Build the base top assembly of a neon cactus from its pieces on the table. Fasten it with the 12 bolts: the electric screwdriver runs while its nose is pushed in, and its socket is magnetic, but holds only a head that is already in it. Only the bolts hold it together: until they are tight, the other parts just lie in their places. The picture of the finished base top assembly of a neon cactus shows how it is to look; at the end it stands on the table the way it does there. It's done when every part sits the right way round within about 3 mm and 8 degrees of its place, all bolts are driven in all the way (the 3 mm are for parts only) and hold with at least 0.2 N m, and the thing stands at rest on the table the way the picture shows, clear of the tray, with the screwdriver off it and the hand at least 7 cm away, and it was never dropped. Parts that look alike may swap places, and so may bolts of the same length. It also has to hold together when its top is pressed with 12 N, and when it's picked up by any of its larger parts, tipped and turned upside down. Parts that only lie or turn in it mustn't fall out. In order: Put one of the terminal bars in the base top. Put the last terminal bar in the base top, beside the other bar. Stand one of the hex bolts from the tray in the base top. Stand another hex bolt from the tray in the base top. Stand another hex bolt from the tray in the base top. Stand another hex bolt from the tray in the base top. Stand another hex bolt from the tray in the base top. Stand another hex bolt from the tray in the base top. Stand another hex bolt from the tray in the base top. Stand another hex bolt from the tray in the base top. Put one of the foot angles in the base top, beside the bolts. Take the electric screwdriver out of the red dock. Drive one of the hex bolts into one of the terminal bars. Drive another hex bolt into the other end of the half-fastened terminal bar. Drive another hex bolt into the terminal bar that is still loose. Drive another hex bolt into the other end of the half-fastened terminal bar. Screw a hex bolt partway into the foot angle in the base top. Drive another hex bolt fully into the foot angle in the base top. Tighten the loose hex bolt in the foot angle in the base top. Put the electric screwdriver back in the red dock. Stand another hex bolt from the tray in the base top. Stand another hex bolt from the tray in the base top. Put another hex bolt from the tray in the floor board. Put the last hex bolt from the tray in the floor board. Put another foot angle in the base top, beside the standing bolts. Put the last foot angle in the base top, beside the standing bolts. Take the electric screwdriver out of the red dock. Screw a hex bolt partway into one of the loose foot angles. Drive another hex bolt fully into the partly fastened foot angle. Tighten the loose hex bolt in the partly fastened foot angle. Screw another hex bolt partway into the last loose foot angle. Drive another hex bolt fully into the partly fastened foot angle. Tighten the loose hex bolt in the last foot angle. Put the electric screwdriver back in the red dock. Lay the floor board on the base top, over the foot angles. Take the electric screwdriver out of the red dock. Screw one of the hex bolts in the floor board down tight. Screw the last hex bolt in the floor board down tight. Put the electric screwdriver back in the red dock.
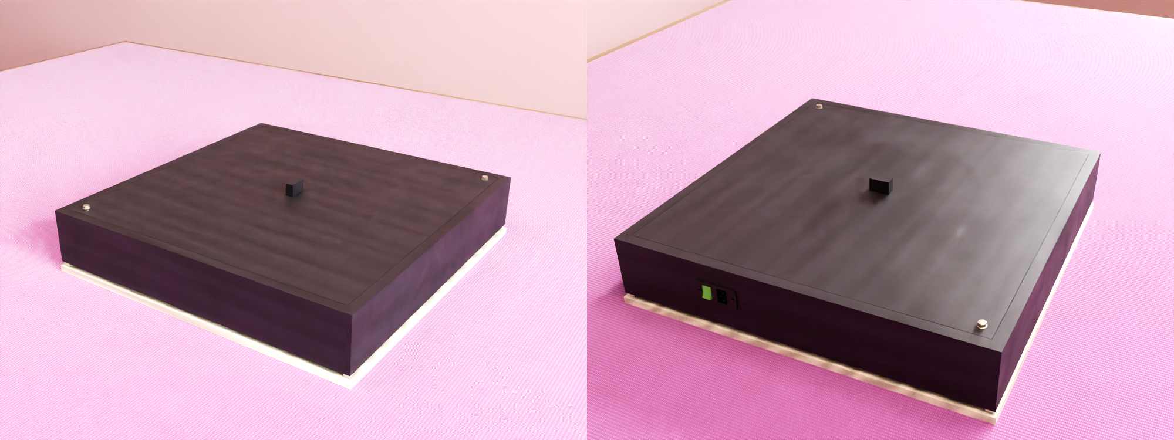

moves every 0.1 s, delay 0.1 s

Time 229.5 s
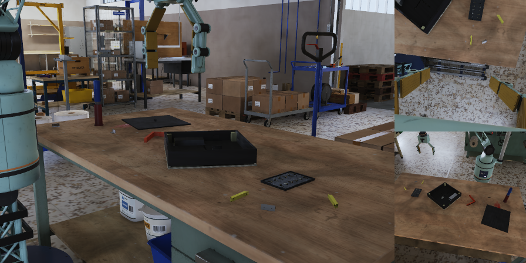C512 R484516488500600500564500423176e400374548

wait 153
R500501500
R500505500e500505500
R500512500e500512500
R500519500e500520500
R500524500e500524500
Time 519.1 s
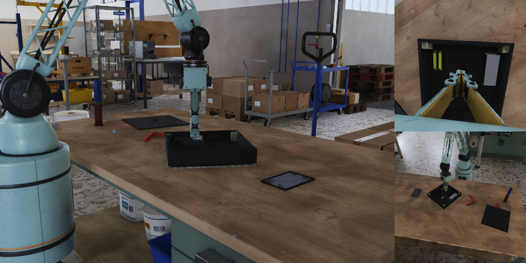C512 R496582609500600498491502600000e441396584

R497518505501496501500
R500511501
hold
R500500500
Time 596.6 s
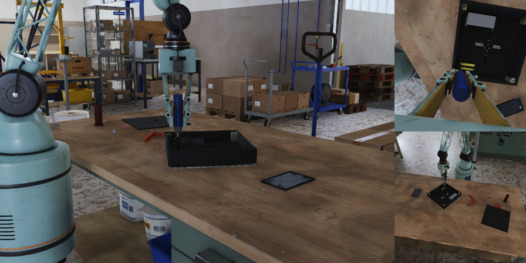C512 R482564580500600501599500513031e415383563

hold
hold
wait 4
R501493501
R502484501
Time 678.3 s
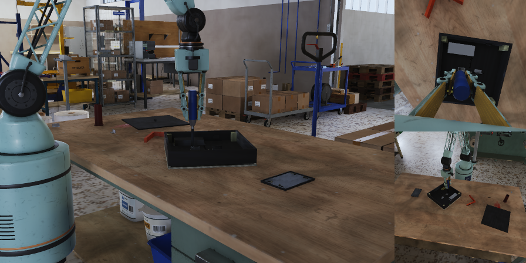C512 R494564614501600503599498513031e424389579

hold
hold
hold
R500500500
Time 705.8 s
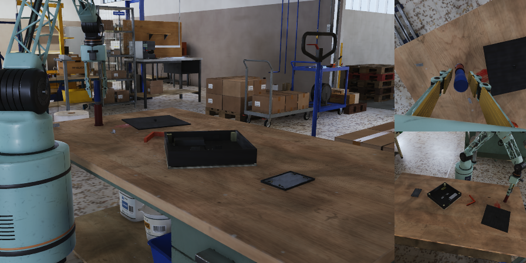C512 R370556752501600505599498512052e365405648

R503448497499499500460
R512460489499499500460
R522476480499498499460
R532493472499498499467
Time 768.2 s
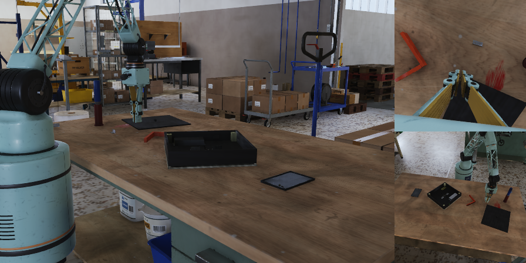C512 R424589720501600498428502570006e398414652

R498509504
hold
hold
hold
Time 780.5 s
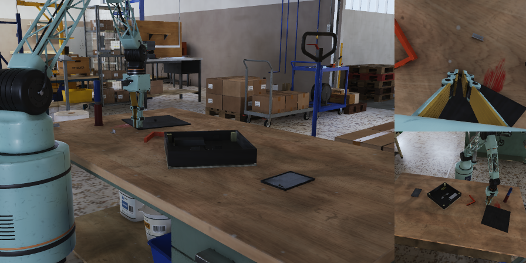C512 R425594724500600500426500568012e400416654

R503468497499500500503
R510466485499504500500
R519473472499508500500
R527484462499510500495
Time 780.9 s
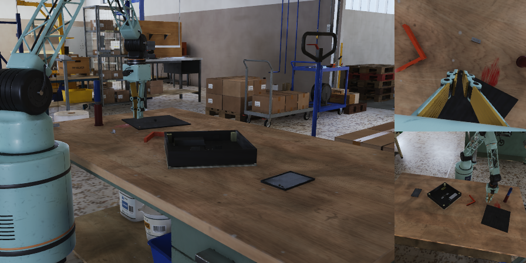C512 R428580720501600500429501571015e399408644

R531495458498511499500
R532501456498511499500
R531500456498511499506
R531499455498511499500
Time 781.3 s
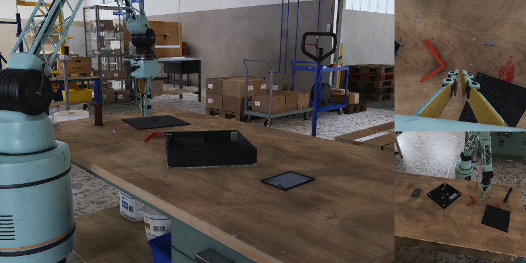C512 R441578702501600499441501581010e406403633

R531500455497511498500
R532500453497512498500
R532500453497512499500
R532499453497511499500
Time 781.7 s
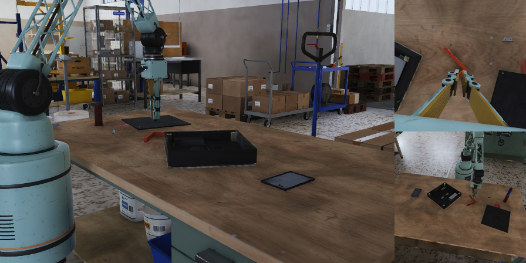C512 R455578682501600498456502590010e414400623

R532499454496511499500
R531499454496512498500
R531500455497512498500
R531500455497511498500
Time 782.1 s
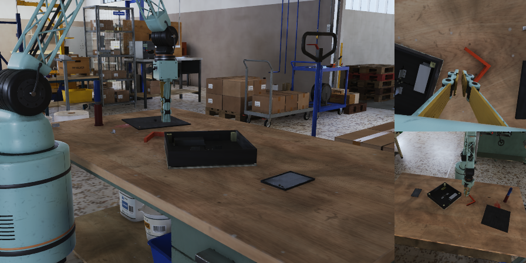C512 R468577662500600496473504596010e421398612

R533500455496511499500
R532500455496511499500
R531499455497511499500
R530499455497511498500
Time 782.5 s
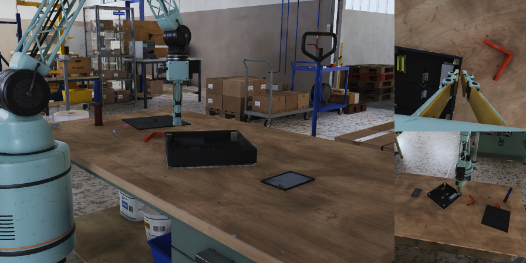C512 R481577643499600494489506599010e429397603

R530500454496512498500
R531500455496512499500
R532499455497511499500
R531499455497511499500
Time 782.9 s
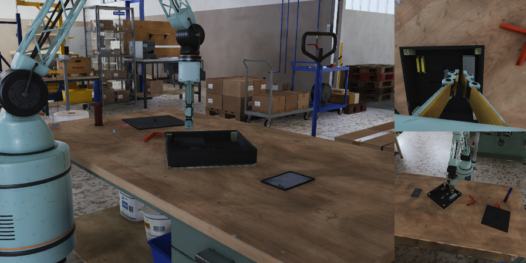C512 R494576624498600492506508599010e436398593

R530499454497511499500
R531500454496511499500
R532499453496511499500
R532500453496511499500
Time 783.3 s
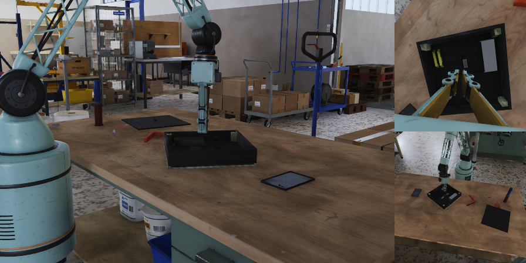C512 R507576604496600491523510597010e444399582

R532499452497512499500
R532499453497512499500
R533501454497511499500
R532502455496511500500
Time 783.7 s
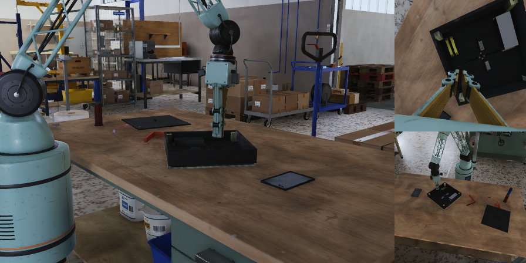C512 R521575584493599490539512591010e452403572

R532501455496511500500
R532500456497511499500
R532500456497511499500
R532500456497511499500
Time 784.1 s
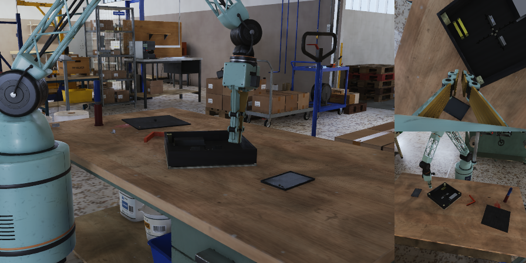C512 R534575565491599489554514583010e461408562

R532502456497511500500
R532501455497511500500
R532503455497511499500
R530509456497511499500
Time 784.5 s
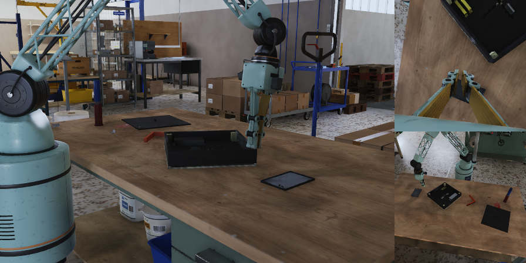C512 R548575546487599489567517572010e471415551

R528518459498510499500
R521530471498507500500
R512535483
R506531494498501498500
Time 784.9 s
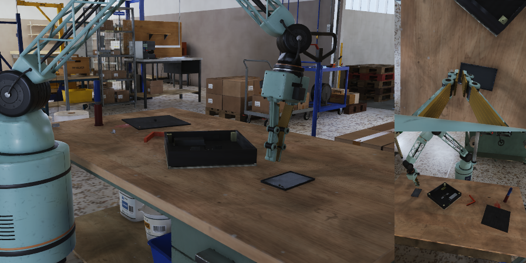C512 R558584531484598490576518563010e482426544

R502521497
R500511500
hold
hold
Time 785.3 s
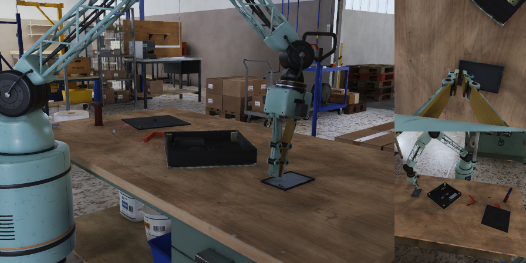C512 R559592530485598489576518562010e484429544

hold
hold
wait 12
R501501499
R504505494
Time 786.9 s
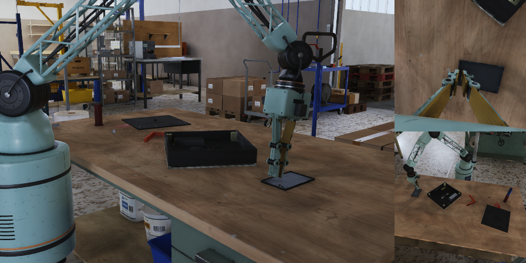C512 R559592530486598489576518562010e484428544

R507509490
R506511492
R504510496
R502508498
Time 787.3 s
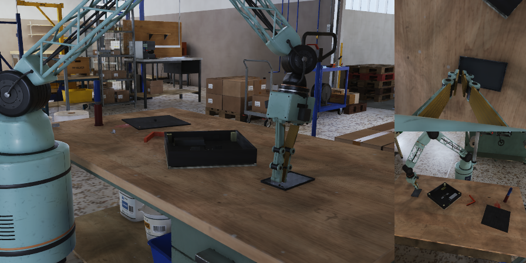C512 R561596527486598489576518562010e487432542

R501506499
R500504500
R499504501
hold
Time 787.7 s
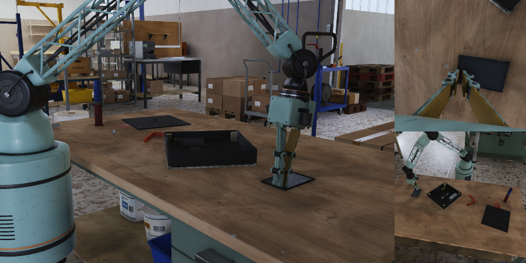C512 R561598526486598489576518562010e488433542

hold
hold
hold
hold
hold
R499504500
hold
hold
R499505500
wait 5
R499505500500500501495
R499505500500500501495
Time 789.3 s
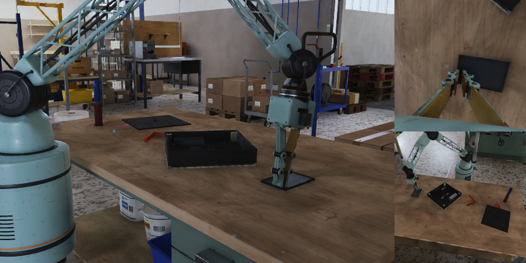C512 R561598526486598489576518562009e488433542

R499505500500500500495
hold
hold
hold
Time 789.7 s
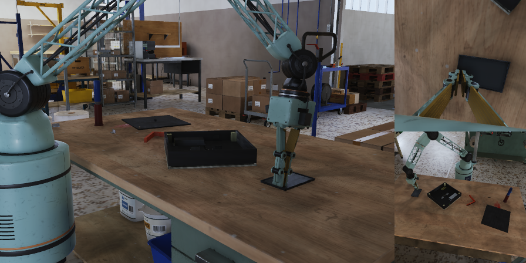C512 R561598526486598489576518562006e488433542

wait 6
R499500501
R499493501
R494485508500502500500
R485480520501504499500
R477482531501506498500
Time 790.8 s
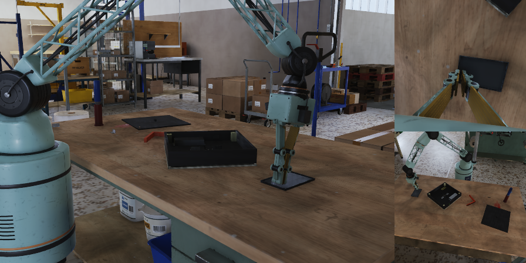C512 R559594529486598489578518561006e484428544

R471485537501508498500
R470488540502509498500
R471488542503509499500
R471488542503510499500
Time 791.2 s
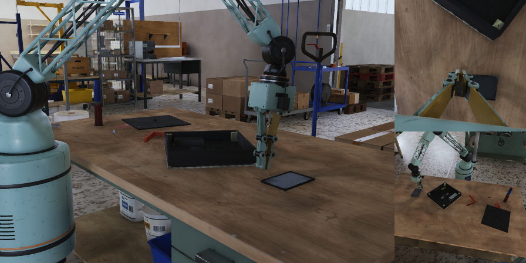C512 R547587545490599492585513551006e473417552

R470489542503510499500
R469489541503509499500
R471489541503509499500
R471489541502509499500
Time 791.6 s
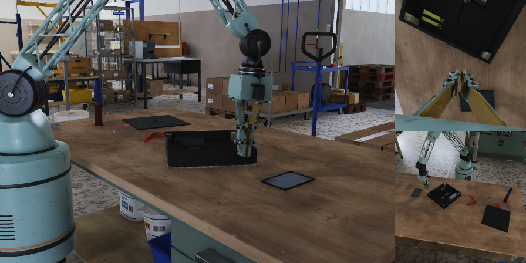C512 R534583563493600495592508539006e462408561

R470489542502509499500
R470489543503509499500
R472488543503509499500
R472493543502509499500
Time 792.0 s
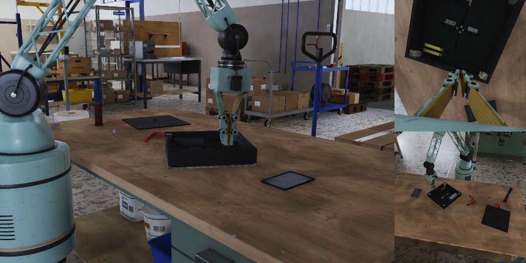C512 R522578581497600497596504527006e450401570

R472501541502509499500
R476514534502507499500
R485526522502505500500
R493531512
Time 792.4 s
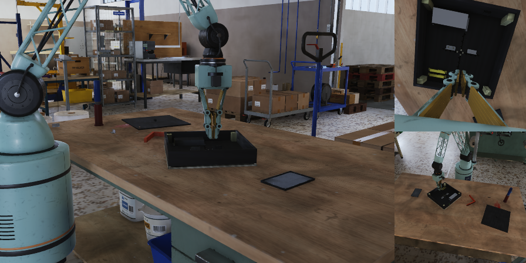C512 R511580597500600498599500515006e447400579

R498524504
R499513501
R500505500
hold
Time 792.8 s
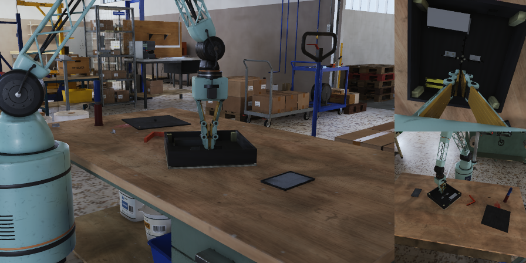C512 R510589599499600499599501514006e452404581

R500500500501500500500
R500500500
hold
hold
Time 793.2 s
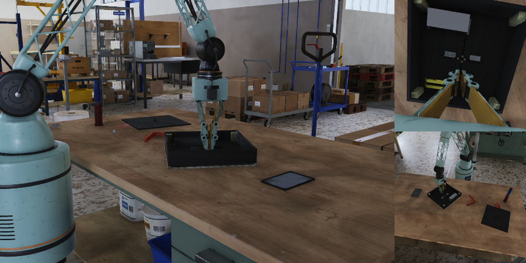C512 R510589599499600500599501514006e452404580

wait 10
R500501500
R500506500
R500511500
R500511500
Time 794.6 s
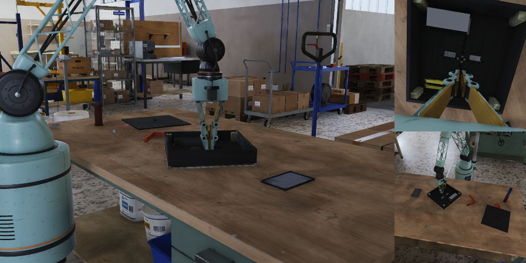C512 R510591599499600500599501514006e454405581

R499507500
R499503500
hold
hold
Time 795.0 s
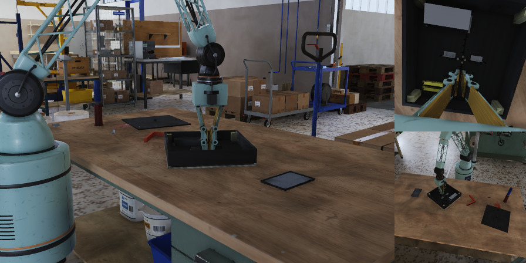C512 R509594599499600500599501514006e455406581

hold
hold
hold
R500500500500500500506
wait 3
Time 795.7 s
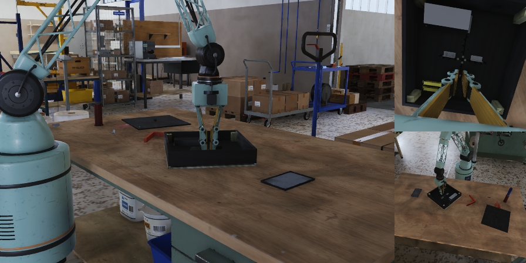C512 R509594599499600500599501514012e455406581

hold
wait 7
R500498503
R498495507
R497494510
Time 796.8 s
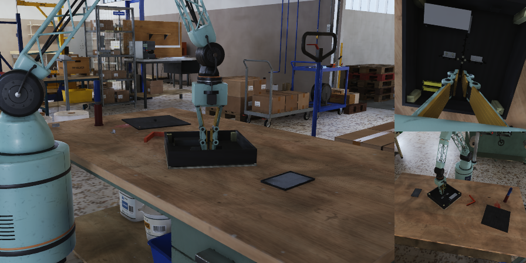C512 R509593600499600500599501514012e454406582

R498497511
R499500509
R499500504500500500500
hold
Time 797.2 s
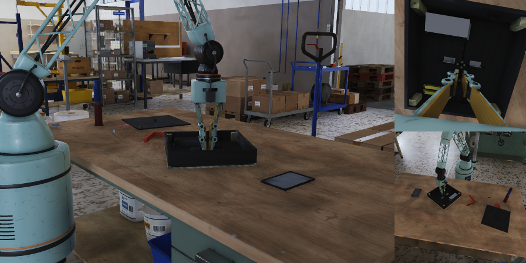C512 R509592604499600500599501514012e453405584

hold
hold
hold
hold
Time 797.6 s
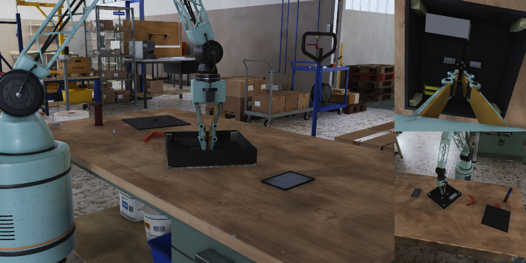C512 R508592604499600500599501514012e453405584

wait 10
R500500499
R501501494
R502502490
R502504492
R501505496
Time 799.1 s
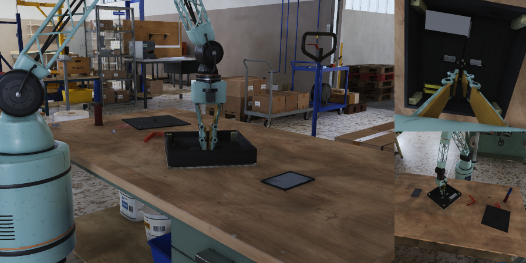C512 R509592601499600500599501514012e454406582

R501505498
R500504499
hold
hold
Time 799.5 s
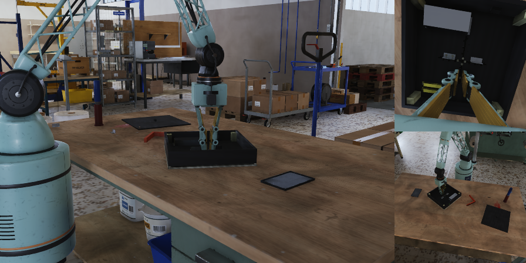C512 R509594601499600500599501514012e455406582

hold
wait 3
R500502500500500500495
hold
hold
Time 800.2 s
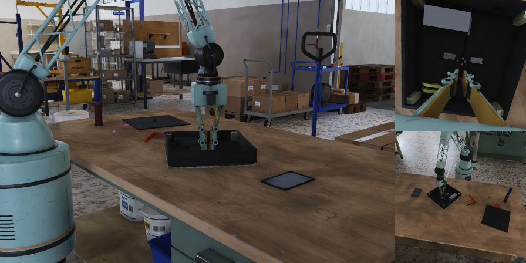C512 R509594601500600500599500514009e455406582

hold
R500501500
hold
hold
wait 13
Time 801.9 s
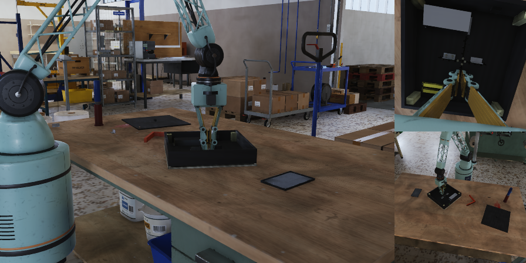C512 R509594601500600500599500514005e455406582

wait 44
R500496500
R500489500
R500479500
R501472500
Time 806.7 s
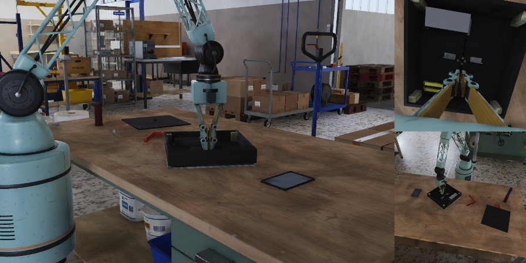C512 R509589601500600500599500514005e451404581

R500470500
R500474501
R500482500
R500489500
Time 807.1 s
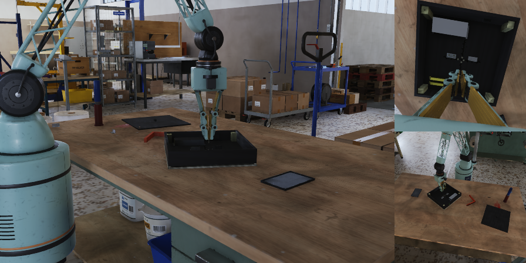C512 R509578601500600500599500514005e443398578

R500495500
R500498500
hold
hold
hold
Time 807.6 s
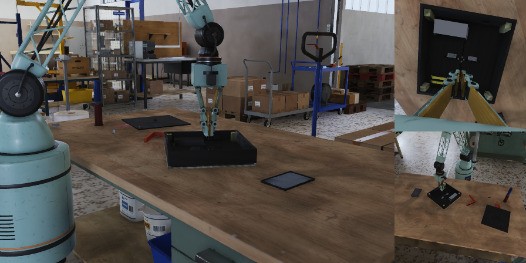C512 R509577601500600500599500514005e443397578

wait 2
B502503500
B509510500
B518521500
B527532500
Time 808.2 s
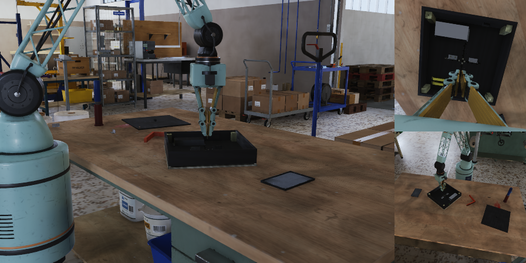C512 R506577605499600500599501514005e439398582

B534539500
B538544500
B539546500
B538544500
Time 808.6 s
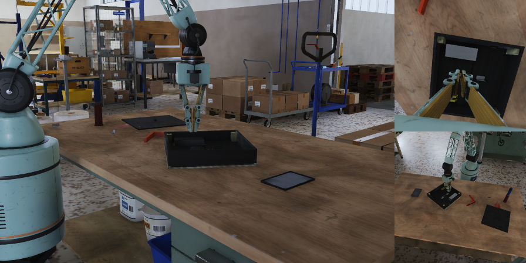C512 R490577623500600500599500514005e423397600

B534539500
B527532500
B519522500
B510511500
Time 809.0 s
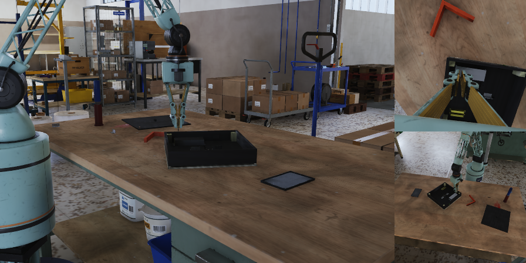C512 R478577638500600499599500514005e411397615

hold
hold
hold
hold
